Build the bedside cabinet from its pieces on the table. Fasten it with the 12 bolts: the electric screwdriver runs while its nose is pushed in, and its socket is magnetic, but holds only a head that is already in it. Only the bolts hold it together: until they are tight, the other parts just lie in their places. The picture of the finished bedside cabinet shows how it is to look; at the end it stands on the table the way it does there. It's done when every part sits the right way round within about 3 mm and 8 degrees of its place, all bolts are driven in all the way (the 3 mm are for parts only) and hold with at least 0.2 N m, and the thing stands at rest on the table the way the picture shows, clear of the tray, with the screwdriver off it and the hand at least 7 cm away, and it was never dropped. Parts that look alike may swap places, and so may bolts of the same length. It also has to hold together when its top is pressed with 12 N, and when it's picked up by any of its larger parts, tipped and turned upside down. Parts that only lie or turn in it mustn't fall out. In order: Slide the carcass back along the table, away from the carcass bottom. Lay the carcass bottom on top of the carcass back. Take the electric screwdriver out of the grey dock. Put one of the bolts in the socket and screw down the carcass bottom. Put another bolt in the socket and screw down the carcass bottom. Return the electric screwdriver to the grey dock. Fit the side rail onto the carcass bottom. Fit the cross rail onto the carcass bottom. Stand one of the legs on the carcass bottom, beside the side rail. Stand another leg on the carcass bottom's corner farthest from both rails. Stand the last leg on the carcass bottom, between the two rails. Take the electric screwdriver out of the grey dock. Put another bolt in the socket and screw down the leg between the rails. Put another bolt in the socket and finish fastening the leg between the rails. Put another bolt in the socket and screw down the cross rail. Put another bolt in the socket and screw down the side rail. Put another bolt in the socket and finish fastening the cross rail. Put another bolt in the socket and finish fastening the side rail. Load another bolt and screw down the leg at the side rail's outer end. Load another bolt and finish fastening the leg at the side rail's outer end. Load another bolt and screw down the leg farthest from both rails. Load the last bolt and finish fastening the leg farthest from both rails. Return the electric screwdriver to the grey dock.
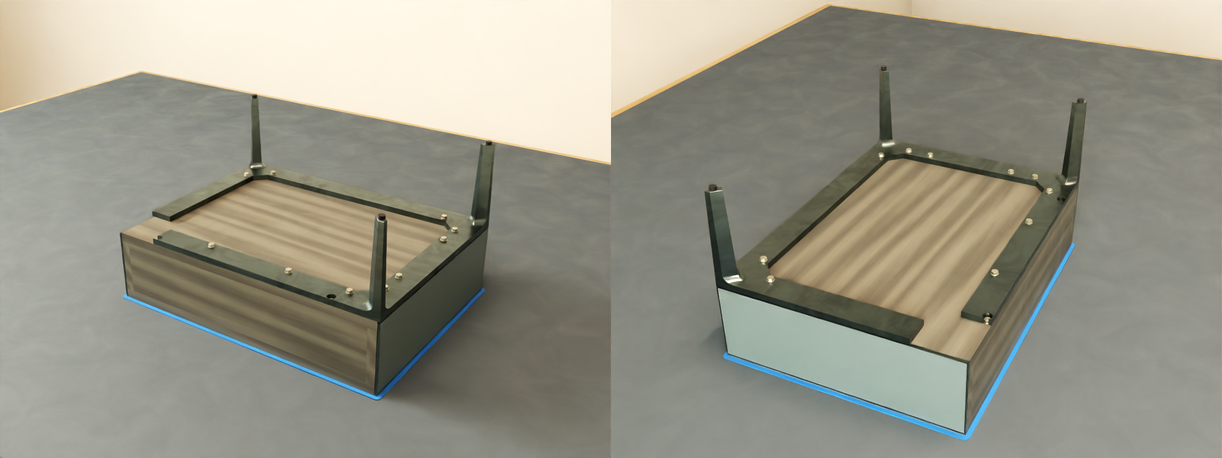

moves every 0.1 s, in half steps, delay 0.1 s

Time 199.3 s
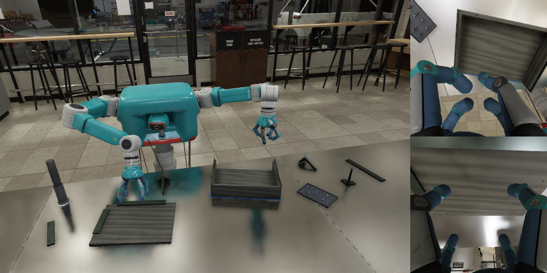C527 R422672463502592460573471438100t500443623i558500623m500556623r444500623e358603513 L562637511500600497435497424010t500504625i519500593m500481593r481500593e568604582

Lt500497499m500500499
Lt500498499
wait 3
Ri500500501r499500500
Rt500497501i507500500m500503501r492500500
Rt500492501i520500497m500509501r478500496
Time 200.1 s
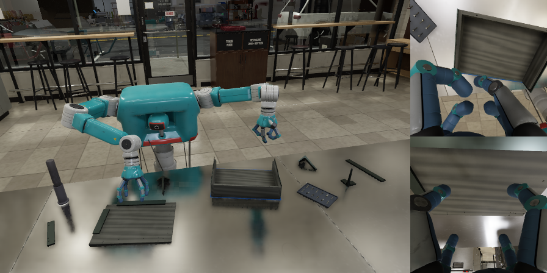C527 R422672463502592460573471438100t500443623i558500623m500556623r443500623e358603513 L562637511500600497435497424006t500500623i519500591m500481591r481500591e568604582

Rt500487501i530500491m500513501r469500491
Rt500488500i529500488m500513500r471500488
Rt500492499i520500489m500508499r480500489
Ri511500492
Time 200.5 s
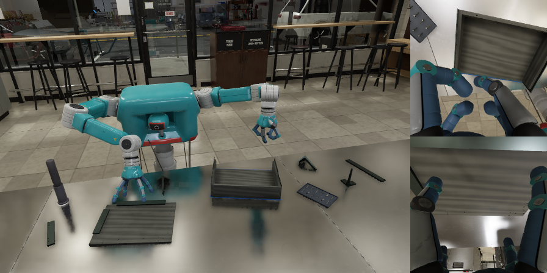C527 R422672463502592460573471438126t500429623i591500613m500572624r409500613e358603513 L562637511500600497435497424006t500500623i519500591m500481591r481500591e568604582

Rr494500495
hold
hold
hold
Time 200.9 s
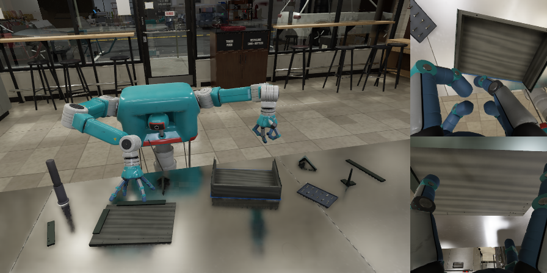C527 R422672463502592460573471438126t500428623i596500609m500573623r404500608e358603513 L562637511500600497435497424006t500500623i519500591m500481591r481500591e568604582

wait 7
R497496501499496502500 L494500499
R493496501501490503500t500501500m500499500 L488504494499498502500
R487500500503480506500t500504501m500496501r501500501 L471512483497494505500
R479502496506470510500t500508502i497500502m500489503r503500503 L451518472496490507500
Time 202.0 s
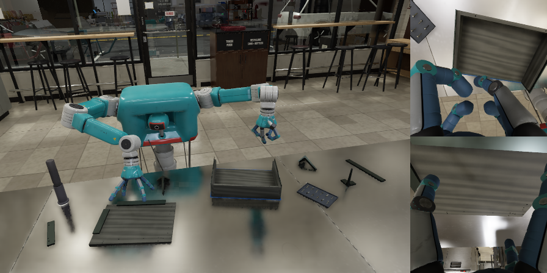C527 R421672463503592461577473443126t500428623i596500609m500572623r404500608e356603513 L560638509499600496436496423006t500500623i519500591m500481591r481500591e567605580

R471502494507460513500t500516504i495500504m500478505r504500504 L436526467496486507500
R465504493506452514500t500524503i495500504m500465503r505500504 L427532462495486509500
R463504494507448517500t500521502i495500504m500468501r505500504 L423534462493486510500
R463502494509448518500t500522498i495500504m500466495r505500504 L421532461493484510500
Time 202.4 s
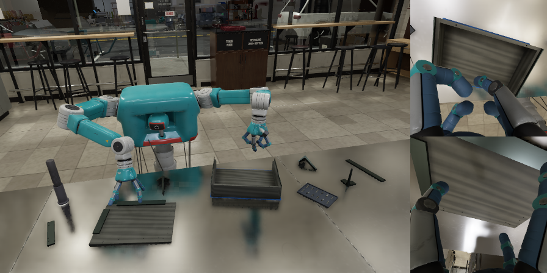C527 R415673461505594466594484469085t500448627i592500612m500546628r408500612e351604514 L546645501493600493444490418006t500500623i519500591m500481591r481500591e564609573

R464500495509448518500t500510497i494500504m500486495r505500504e482500504 L422532464494484511500
R463502492507446517500t500495497i507500495m500514497r494500495 L424536465494486511500
R463502492507446517500t500486498m500526499r494500495 L425536461494486511500
R464502495508446515500t500485499m500526500r493500494 L424532456494486511500
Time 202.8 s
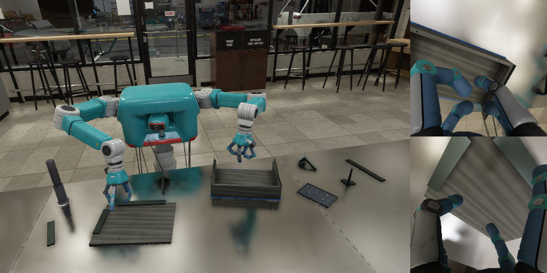C527 R408674460504596473600497503054t500461625i588500615m500528624r411500614e348605514 L531652493488598488454484413006t500500623i519500591m500481591r481500591e560613567

R463502497508446515500t500505499m500502499 L425530454494484508500
R463500497507446513500t500500499m500503499 L427528458494484508500
R462502496508446511500t500494499m500508499e485504503 L425526461493486510500
R463506494508446511500t500492500m500505500 L423528462494486511500
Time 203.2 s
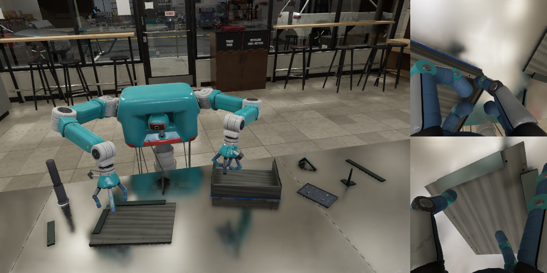C527 R400675458503598480590506543079t500454623i595500610m500546624r404500609e344607515 L514659483483597482466477409006t500500623i519500591m500481591r481500591e552617558

R463504492507446508500t500495500m500506500 L423530462494484511500
R465504493508444506500t500501500m500500499 L424532460493484510500
R465502493508444506500 L425532461493486510500
R466502491508444506500t500503500 L425532461494486511500
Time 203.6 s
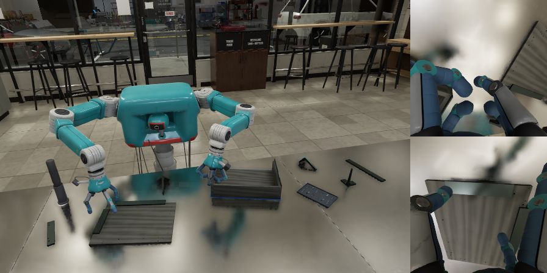C527 R391677456504599489560507580093t500447623i595500610m500553623r404500609e340610515 L495667472477594475480470407006t500500623i519500591m500481591r481500591e540624549

R464504490508444506500t500504500m500497500 L426530459494484511500
R463506492508444506500t500510500i499500500m500487500r502500502 L425528459493484510500
R466506496508450506500t500517499i497500502m500476498r505500504e504506497 L430526461494486508500
R471502496506456505500t500526495i496500504m500464492r505500504 L437524465494488508500
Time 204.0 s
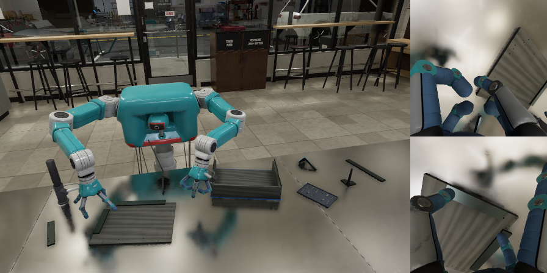C527 R383679454502600496522503597079t500454623i594500611m500546623r404500609e340613515 L479675463473591468493465406006t500500623i519500591m500481591r481500591e527629542

R479498496504466505500t500496500i503500497m500506500r498500498 L450520474495490506500
R487496500504476502500i507500494 L466510482495494504500
R493498501502486501500i506500495 L482506491498496504500
hold
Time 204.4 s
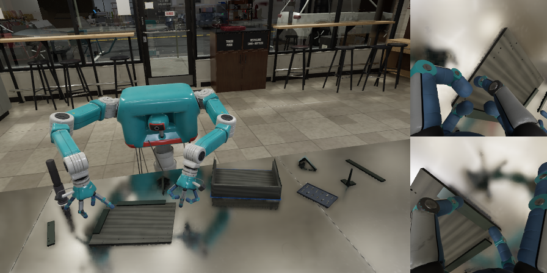C527 R379679454500600500499500600072t500456623i595500610m500541623r405500609e340613515 L469679457472589464501463407006t500500623i519500591m500481591r481500591e519631540

Rm500504500
Rt500499500
hold
hold
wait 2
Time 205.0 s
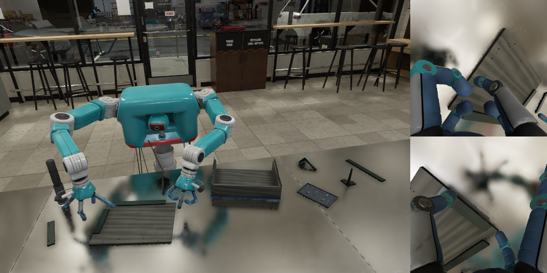C527 R379679453500600500498500600082t500453623i597500608m500547623r404500608e341614515 L469679457471589464501463407006t500500623i519500591m500481591r481500591e519631540

hold
hold
hold
hold
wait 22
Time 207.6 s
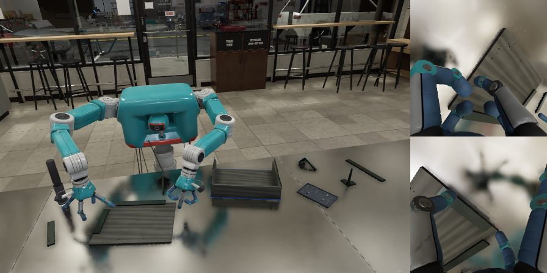C527 R379679453500600500498500600082t500453623i597500608m500547623r404500608e341614515 L469679457471589464501463407006t500500623i519500591m500481591r481500591e519631540

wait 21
R501504503 L496504503
R505516503 L495516502501500498500
R508532502499500502500 L491536500
R506546501 L490552497
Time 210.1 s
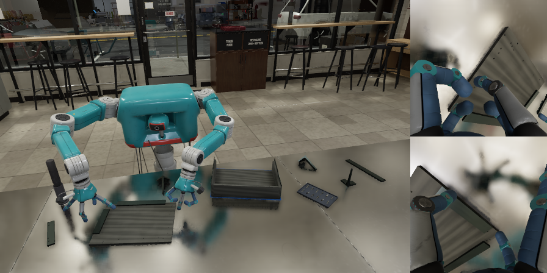C527 R380683453500600500498500600082t500453623i597500608m500547623r404500608e342616514 L468684457472589464501463407006t500500623i519500591m500481591r481500591e517633540

R506546501 L489552499
R505534503 L491540500
R504522502 L493524501
R505516503 L492512503
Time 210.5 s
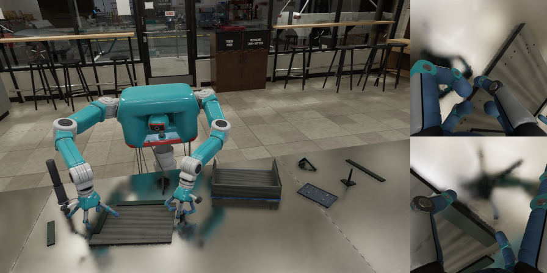C527 R381692453499600500498500600082t500453623i597500608m500547623r404500608e343621513 L466693456472589464501463407006t500500623i519500591m500481591r481500591e513638540

R508510502 L487504502
R511504501 L486498502
R512498502 L483494502
R516496504 L480496503500502500500
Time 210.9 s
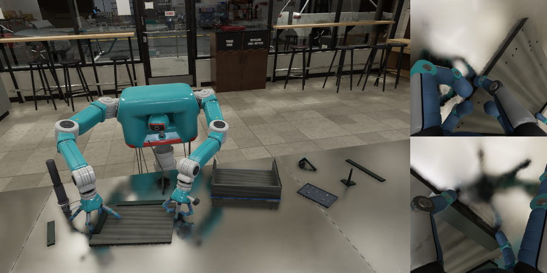C527 R384694453499600500498500600082t500453623i597500608m500547623r404500608e345622513 L463694456472589464501463407005t500499623i519500591m500481591r481500591e511638540

R519496503e515494497 L476496503
R523496503 L470496505t500501501
R530494502 L465496507
R537494503 L458496507t500503502
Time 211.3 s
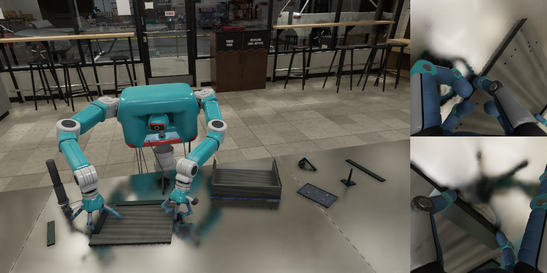C527 R384694453497600500498500600082t500453623i596500608m500548623r404500608e346621513 L463694456474590464501463407004t500498622i519500591m500481591r481500591e509638539

R541492503 L455496508
hold
Rt500499500 Lt500505503
Rm500499501
Lt500506503
Rt500498501
Rt500498500 Lt500507504
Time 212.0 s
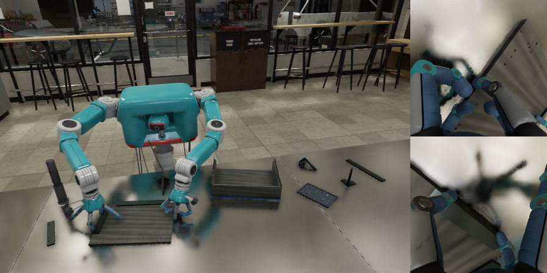C527 R384694453496600500498500600082t500453623i596500608m500548624r404500608e347621512 L463694456476590464501463407004t500498622i519500591m500481591r481500591e508638539

R540494505 Lt500507504
Rm500499500 Lt500508504
Rt500498500
Lt500508505
Rt500498500 Lt500508505
Rm500499499 Lt500509505
Rt500498500 L456496506
R541492503 L454494506t500510505
R541490503 L454490506
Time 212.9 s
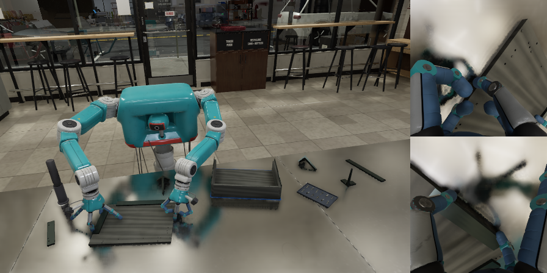C527 R384694453496600500498500600082t500453623i596500608m500548623r404500608e347621512 L463694456476590464501464407004t500498622i519500591m500481591r481500591e508637539

R542484502t500497500 L455484508t500511506
R541478503t500498500 L455478508t500506503
R539470507t500499500 L454470510t500505502
R537468508 L453468512t500504502
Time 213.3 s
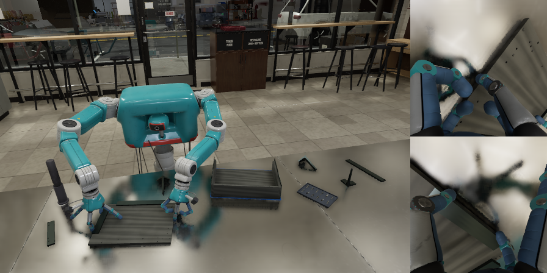C527 R384691453496600500500500600082t500451623i596500608m500547623r403500608e347620513 L463692455476590464502464407009t500503625i519500591m500481591r481500591e509636539

R536472505m500501500 L453472512t500503501
R537476503 L454474510t500502501
R537480503 L455478508
R537482503 L455482508t500501500
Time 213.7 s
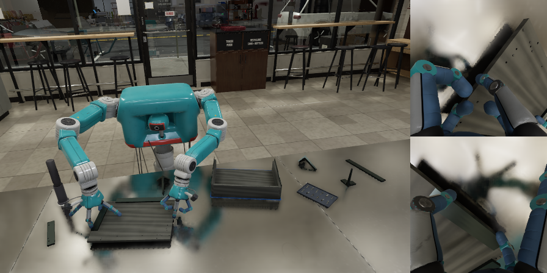C527 R384688453496600500499500600082t500452623i596500608m500547623r403500608e346618513 L463689456476590464502464407009t500503625i519500591m500481591r481500591e509635539

Rm500501501 Lt500501500
Rt500499500 L457486509t500500499
Rt500499500
Lt500500501
Lt500501501
Lt500501501
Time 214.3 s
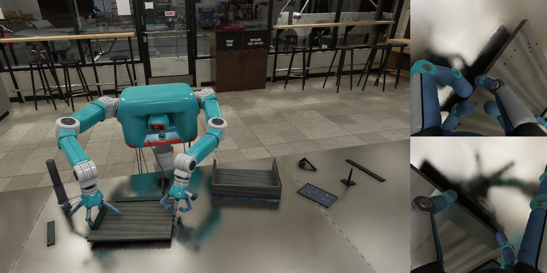C527 R384688453496600500498500600082t500453623i596500608m500548624r403500608e346618513 L463689456476590464502464407006t500500623i519500591m500481591r481500591e510634539

Rm500499499 Lt500501501
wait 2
Rt500498499
R536488505
Lt500503502
Rt500497500
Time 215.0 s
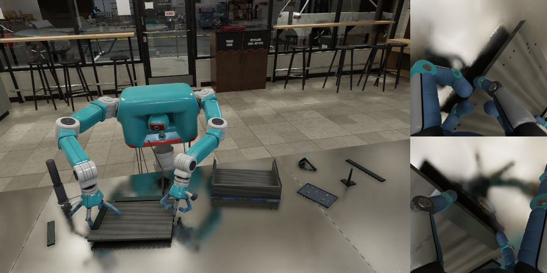C527 R384688453496600500498500600082t500453623i596500608m500548623r403500608e346618513 L463689456476590464501464407005t500499623i519500591m500481591r481500591e510634539

R537488503 Lt500504502
Rm500499500
Rm500499500
hold
Lt500503501
hold
hold
Rt500498501
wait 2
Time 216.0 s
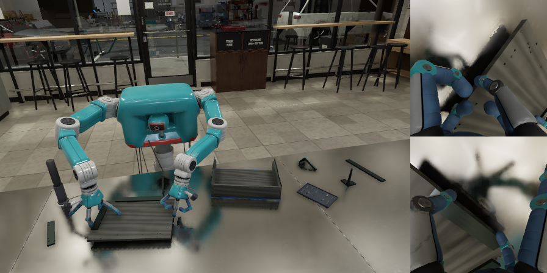C527 R384688453496600500499500600082t500452623i596500608m500547623r403500608e346618513 L463689456476590464502464407007t500501623i519500591m500481591r481500591e510634539

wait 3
Lt500502501
Rt500498499
hold
hold
Lt500501502
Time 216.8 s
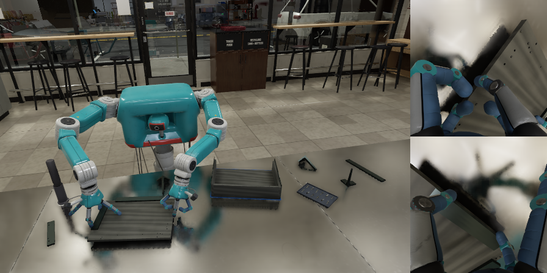C527 R384688453496600500499500600082t500452623i596500608m500548623r403500608e346618513 L463689456476590464502464407006t500500623i519500591m500481591r481500591e510634539

hold
R539488507 L460486513
R542486511 L463484515
R544480519499502493500m500500501 L467482521
R548476525t500499500 L472478528
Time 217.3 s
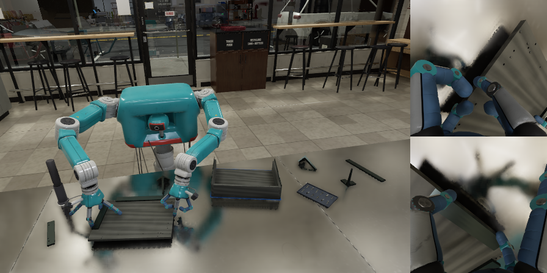C527 R385688454496600500499500600082t500452623i596500608m500548623r403500608e346617513 L464688456476590464501464407005t500499623i519500591m500481591r481500591e512634539

R553474532497502492500 L478474534498508508500t500503501
R558472537 L482472538t500502500
R558466539499502493500t500498500 L485472542500510509500t500504501
R558462544499504493500m500499499e504472502 L489470544
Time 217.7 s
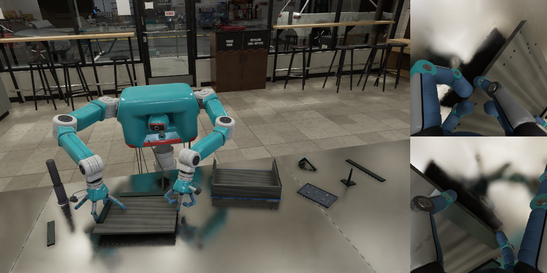C527 R389685461496600500500500600082t500453623i596500608m500548624r403500608e343614514 L468685462476590464500463407005t500499623i519500591m500481591r481500591e523633542

R557464546 L489466544501510507500
R556466549497504492500 L490464545499510506500
R556468547 L492470545
R559464547499504493500 L495470545500508509500
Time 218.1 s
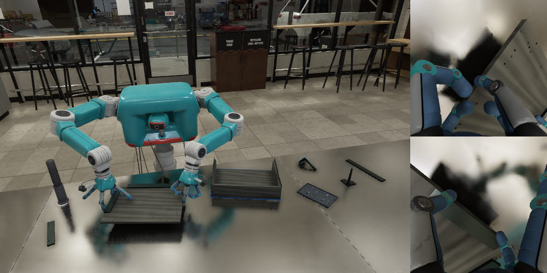C527 R395679470496600500503500600082t500452623i596500608m500548623r403500608e341609515 L474680470475590465498463407007t500501623i519500591m500481591r481500591e534630546

R557466546499504493500 L495466545500510509500
R555468542 L494462546t500501501
R553466546497504494500e515476501 L493462544499510506500
R552466547 L495466545
